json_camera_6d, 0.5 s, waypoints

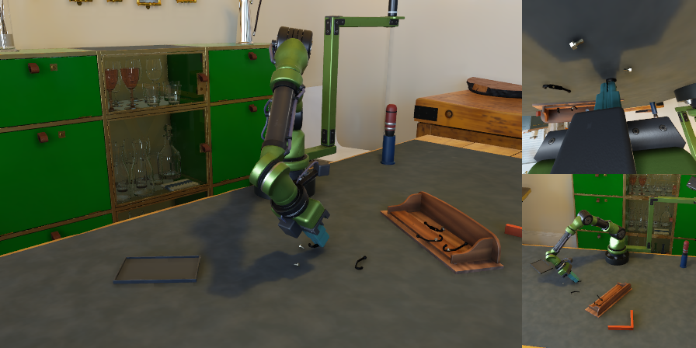R 120 129 1008, 48 59 65, -69 -21 69, 1. Camera 443, 0 -96 -29
{"arm": {"position": [0.120, 0.129, 1.008], "rotation": [-0.540, 0.784, -0.305, -0.691, -0.206, 0.693], "gripper": 0.001}}

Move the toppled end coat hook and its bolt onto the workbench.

{"arm": {"position": [0.182, 0.113, 1.035], "rotation": [-0.328, 0.828, -0.455, -0.898, -0.123, 0.423], "gripper": 0.000}}
